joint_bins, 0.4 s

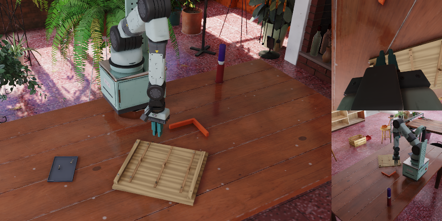R joints 2 47 0 137 -58 -3 -71, 300 -28 54, -4 5 -100, 79 61 0, 13. Camera 1553 -698 1068, -73 42 -54, 48 88 2

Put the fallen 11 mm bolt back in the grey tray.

102 133 99 137 112 105 94 34
